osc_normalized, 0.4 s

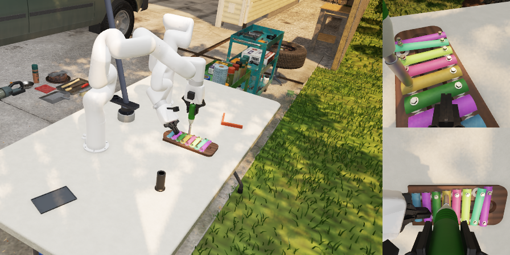R 397 37 184, 0 4 -100, 100 3 0, 36. L 331 -3 49, 78 -26 -56, -31 -95 1, 0. Camera 1058 -1475 1010, -35 80 -49, 88 46 12

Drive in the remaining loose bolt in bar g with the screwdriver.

[0.003, 0.046, -0.014, -0.096, -0.004, -0.001, 0.42, 0.000, 0.000, 0.000, 0.000, 0.000, 0.000, 0.98]
